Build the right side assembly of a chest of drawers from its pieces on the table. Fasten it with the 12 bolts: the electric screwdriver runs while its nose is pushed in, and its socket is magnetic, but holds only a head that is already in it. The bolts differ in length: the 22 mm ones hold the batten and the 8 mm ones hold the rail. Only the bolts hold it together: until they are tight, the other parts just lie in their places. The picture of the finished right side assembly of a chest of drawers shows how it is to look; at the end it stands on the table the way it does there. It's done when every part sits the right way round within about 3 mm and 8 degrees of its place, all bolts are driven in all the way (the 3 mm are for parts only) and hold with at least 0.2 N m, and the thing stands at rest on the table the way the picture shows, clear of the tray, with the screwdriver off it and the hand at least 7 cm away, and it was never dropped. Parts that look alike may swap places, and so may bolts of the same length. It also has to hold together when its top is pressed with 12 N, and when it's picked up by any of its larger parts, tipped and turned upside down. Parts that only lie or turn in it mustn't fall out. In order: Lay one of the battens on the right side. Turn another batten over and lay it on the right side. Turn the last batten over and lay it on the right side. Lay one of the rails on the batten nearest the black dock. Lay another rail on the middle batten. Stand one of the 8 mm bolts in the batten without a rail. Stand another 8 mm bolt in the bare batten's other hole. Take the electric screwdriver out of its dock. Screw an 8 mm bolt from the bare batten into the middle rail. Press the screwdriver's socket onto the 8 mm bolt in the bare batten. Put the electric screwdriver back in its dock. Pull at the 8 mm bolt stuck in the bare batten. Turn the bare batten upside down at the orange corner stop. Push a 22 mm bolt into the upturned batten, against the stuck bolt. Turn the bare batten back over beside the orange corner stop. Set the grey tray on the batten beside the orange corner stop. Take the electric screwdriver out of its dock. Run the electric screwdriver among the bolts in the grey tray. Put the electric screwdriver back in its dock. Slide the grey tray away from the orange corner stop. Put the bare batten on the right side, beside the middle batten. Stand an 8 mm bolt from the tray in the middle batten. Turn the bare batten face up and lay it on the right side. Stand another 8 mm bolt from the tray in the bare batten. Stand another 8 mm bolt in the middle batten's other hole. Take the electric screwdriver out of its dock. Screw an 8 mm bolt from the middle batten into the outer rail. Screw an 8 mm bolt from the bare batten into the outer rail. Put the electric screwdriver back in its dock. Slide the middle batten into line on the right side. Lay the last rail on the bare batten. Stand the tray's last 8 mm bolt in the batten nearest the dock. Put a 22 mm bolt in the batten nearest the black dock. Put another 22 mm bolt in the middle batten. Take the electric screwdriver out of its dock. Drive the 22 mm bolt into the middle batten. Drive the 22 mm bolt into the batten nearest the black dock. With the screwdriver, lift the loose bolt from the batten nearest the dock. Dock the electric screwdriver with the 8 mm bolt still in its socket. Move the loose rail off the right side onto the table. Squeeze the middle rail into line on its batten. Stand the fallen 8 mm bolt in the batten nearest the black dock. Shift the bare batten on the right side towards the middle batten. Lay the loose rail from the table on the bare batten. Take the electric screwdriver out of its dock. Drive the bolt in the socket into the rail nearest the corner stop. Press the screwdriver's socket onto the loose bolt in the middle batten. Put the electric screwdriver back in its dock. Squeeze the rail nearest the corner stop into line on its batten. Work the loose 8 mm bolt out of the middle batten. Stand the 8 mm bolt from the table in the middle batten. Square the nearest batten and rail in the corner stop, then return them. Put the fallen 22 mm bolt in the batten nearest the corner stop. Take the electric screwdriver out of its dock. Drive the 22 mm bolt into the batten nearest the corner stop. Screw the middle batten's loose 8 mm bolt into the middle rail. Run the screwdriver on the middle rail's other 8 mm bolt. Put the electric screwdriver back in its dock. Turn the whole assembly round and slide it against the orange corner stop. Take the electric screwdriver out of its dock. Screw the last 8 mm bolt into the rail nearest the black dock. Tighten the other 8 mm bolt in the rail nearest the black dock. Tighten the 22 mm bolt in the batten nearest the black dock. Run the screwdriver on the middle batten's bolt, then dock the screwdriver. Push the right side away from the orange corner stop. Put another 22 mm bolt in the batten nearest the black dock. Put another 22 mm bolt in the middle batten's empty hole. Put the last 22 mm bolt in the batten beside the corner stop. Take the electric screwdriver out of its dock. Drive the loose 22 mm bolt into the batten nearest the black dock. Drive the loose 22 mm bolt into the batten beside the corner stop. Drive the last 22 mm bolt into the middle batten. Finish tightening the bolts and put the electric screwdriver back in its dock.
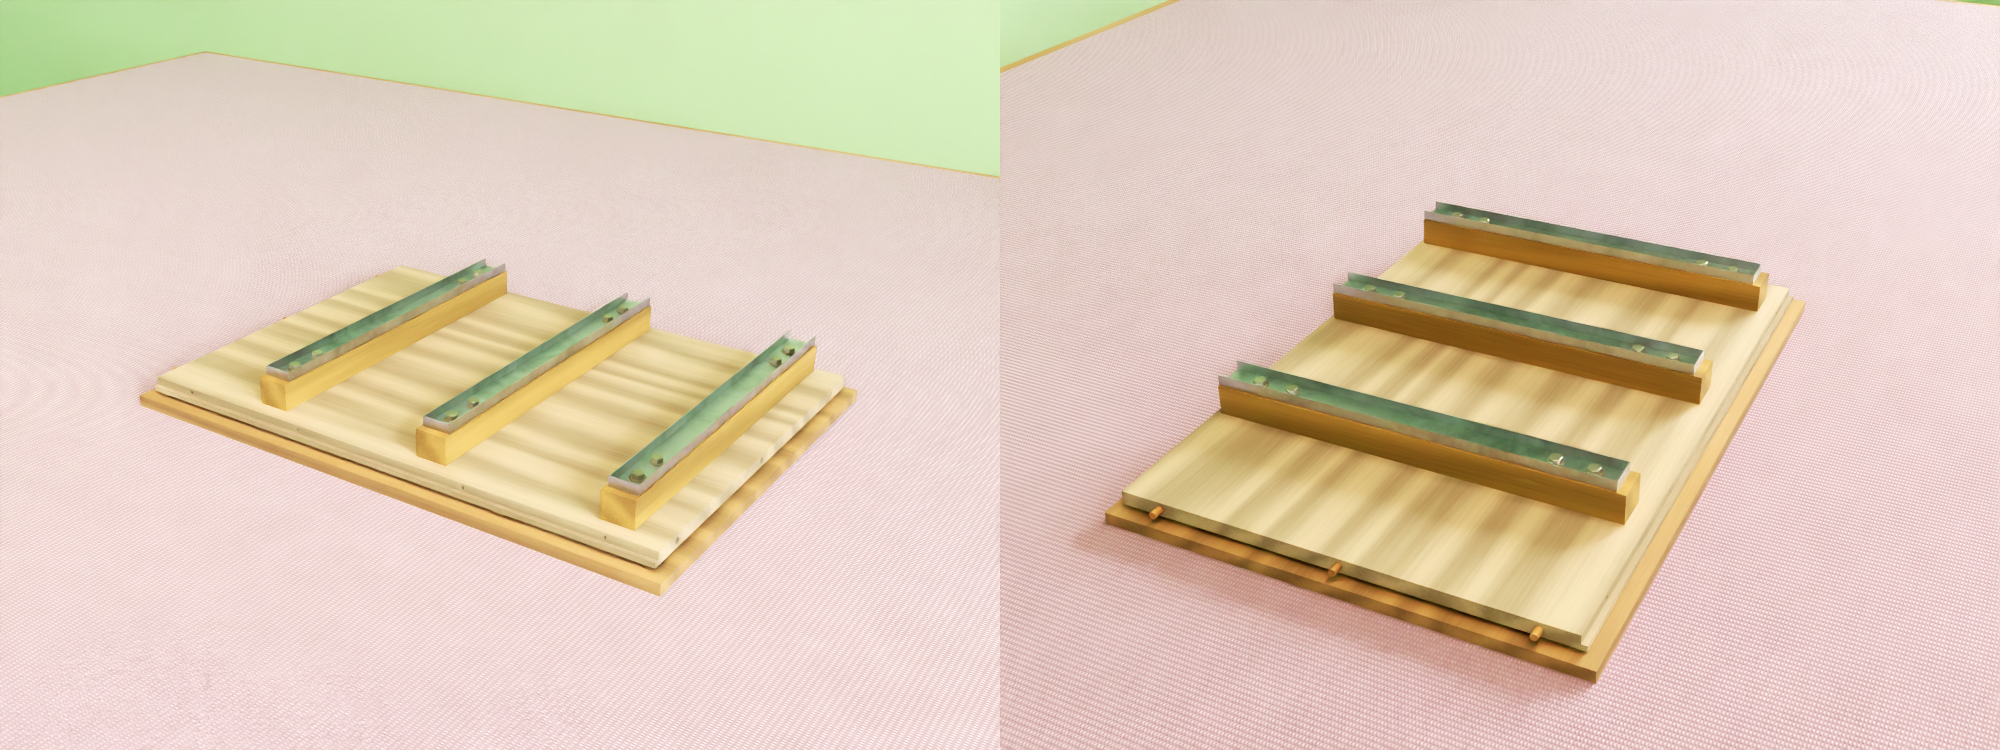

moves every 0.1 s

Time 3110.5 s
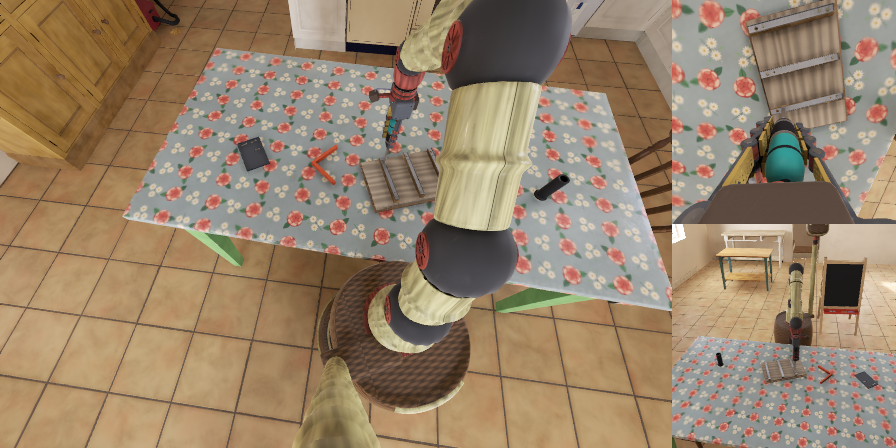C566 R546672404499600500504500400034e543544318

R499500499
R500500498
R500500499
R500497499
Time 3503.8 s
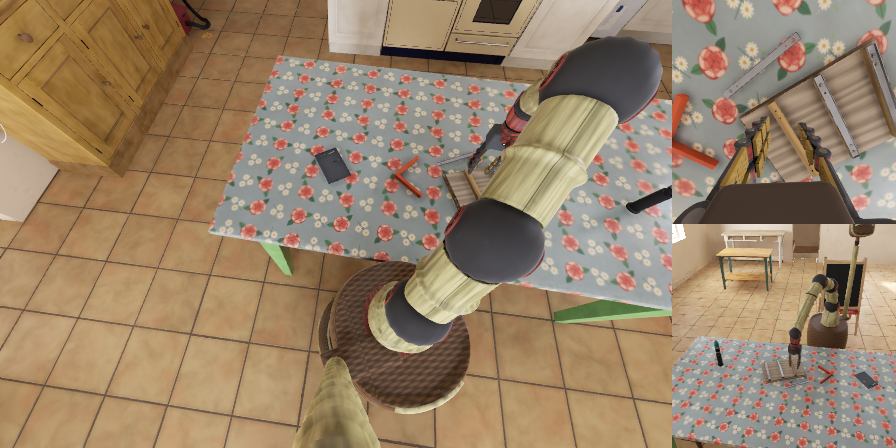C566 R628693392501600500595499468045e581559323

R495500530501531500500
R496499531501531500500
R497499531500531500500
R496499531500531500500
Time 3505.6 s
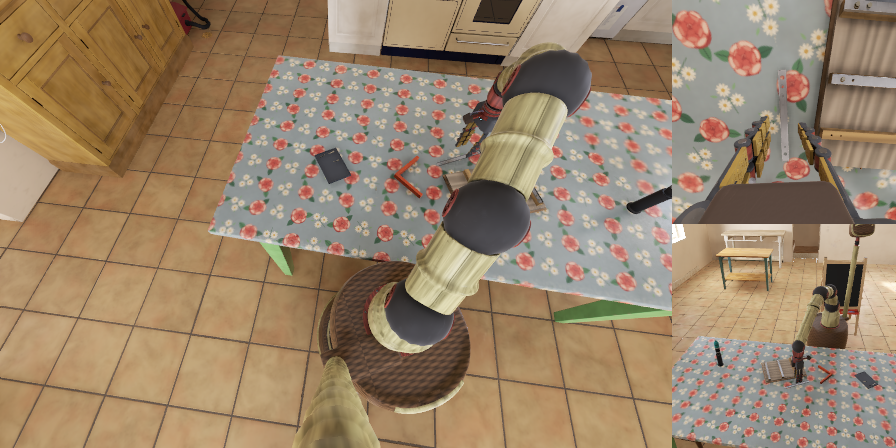C566 R625699418501600501533500406045e582573339

hold
hold
hold
hold
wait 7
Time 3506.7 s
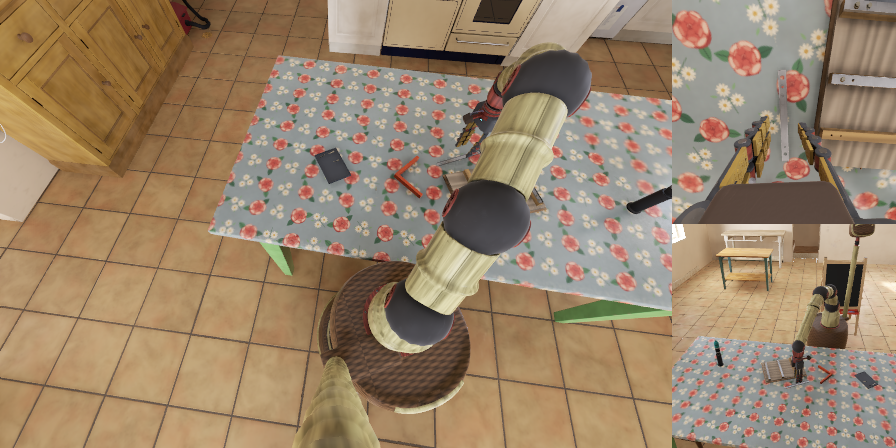C566 R625699418501600501533500406045e582573339

hold
hold
hold
hold
hold
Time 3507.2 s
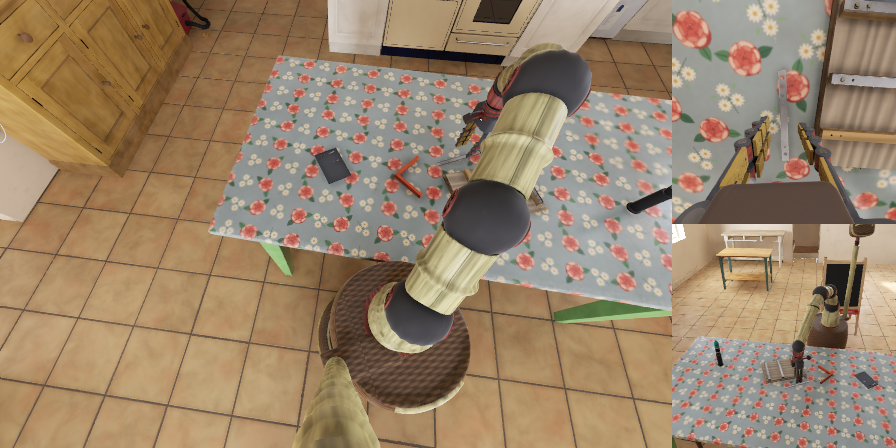C566 R625699418501600501533500406045e582573339

hold
hold
hold
hold
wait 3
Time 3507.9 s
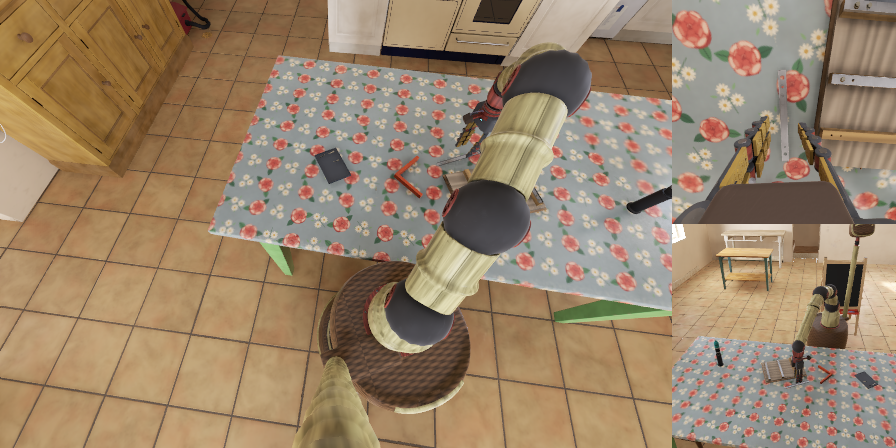C566 R625699418501600501533500406045e582573339

hold
hold
hold
hold
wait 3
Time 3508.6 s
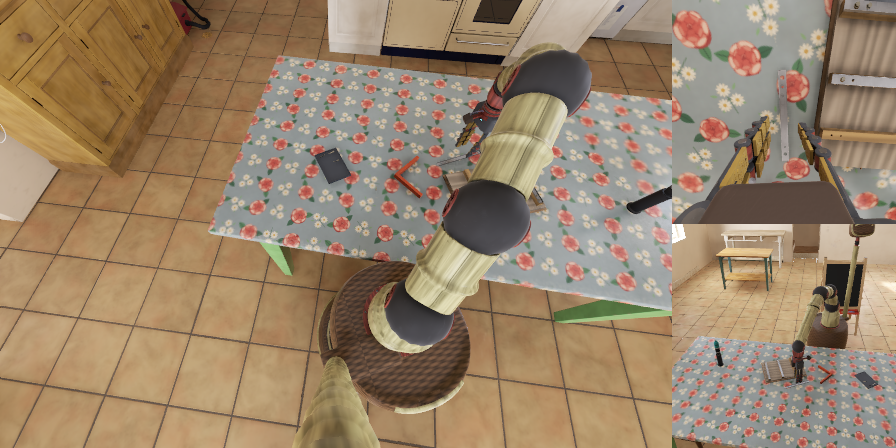C566 R625699418501600501533500406045e582573339

hold
hold
hold
hold
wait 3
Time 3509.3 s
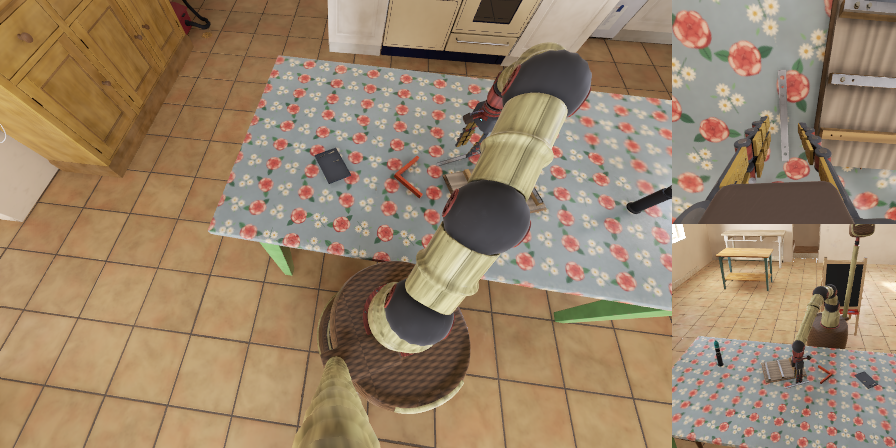C566 R625699418501600501533500406045e582573339

hold
hold
hold
hold
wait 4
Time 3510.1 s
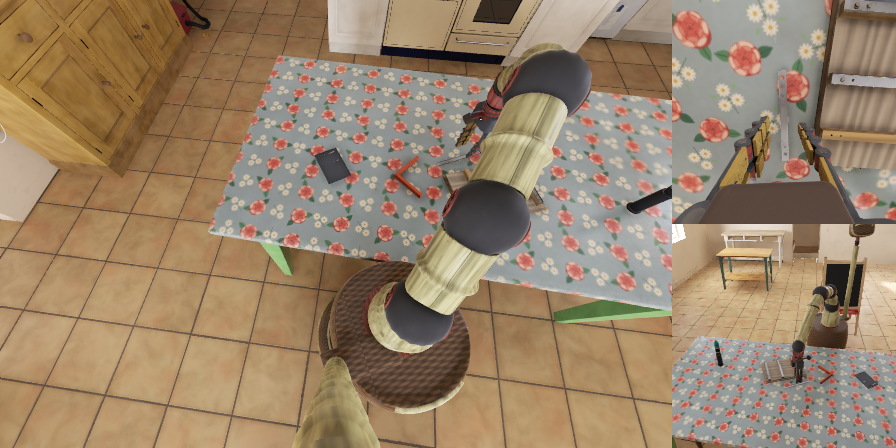C566 R625699418501600501533500406045e582573339

hold
hold
hold
hold
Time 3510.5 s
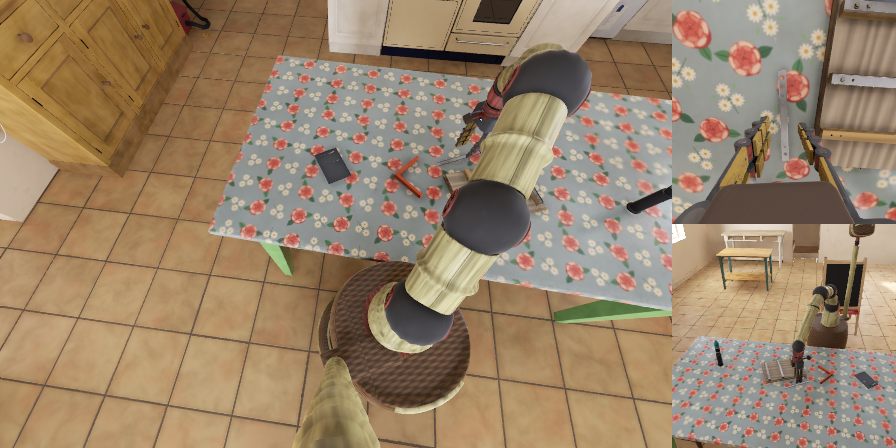C566 R625699418501600501533500406045e582573339

hold
hold
hold
hold
hold
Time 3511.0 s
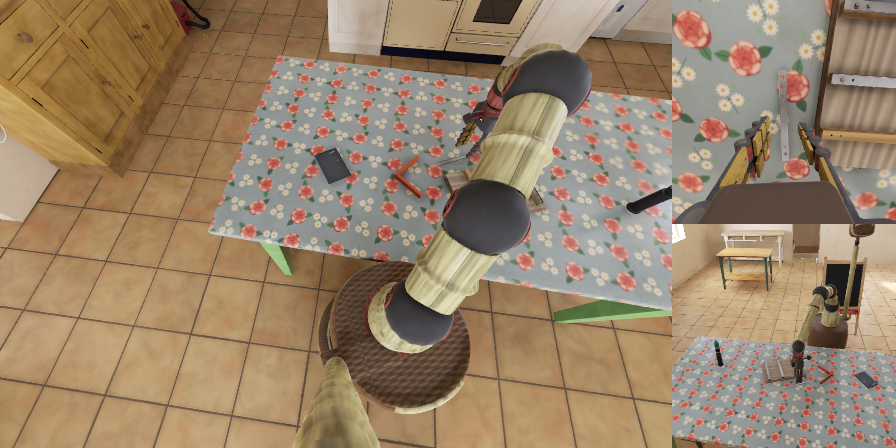C566 R625699418501600501533500406045e582573339

hold
hold
hold
hold
hold
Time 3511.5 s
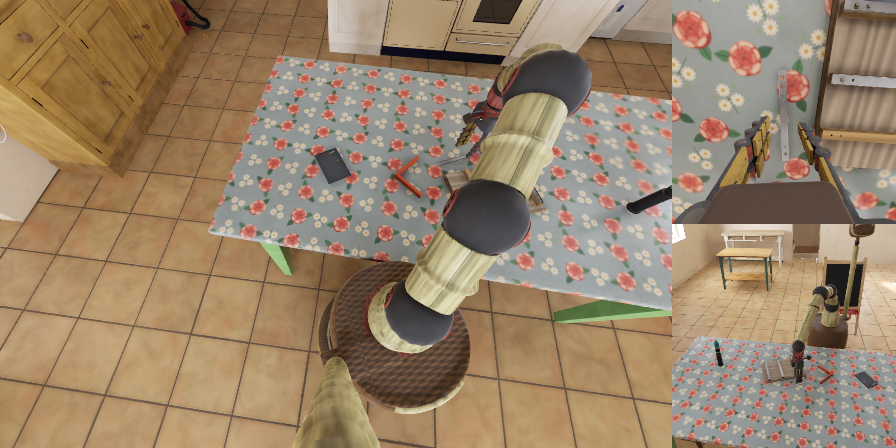C566 R625699418501600501533500406045e582573339

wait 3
R500500499500500500488
R500502499
R499506498
R498509498
